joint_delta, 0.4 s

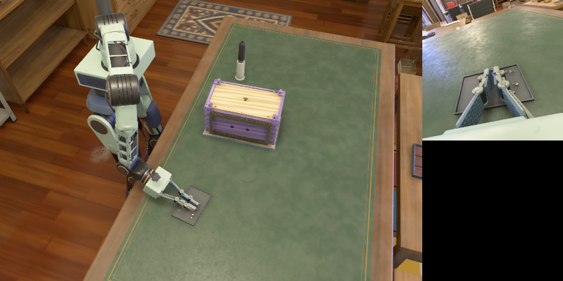R joints 55 82 -8 103 130 77 2, 450 -370 787, 92 -13 -37, -14 -99 0, 6. Torso joints 446. Base. Camera 738 -1001 2000, -20 60 -77, 95 31 -1

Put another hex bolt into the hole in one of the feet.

R496415480534398479634499 T505 B500500500
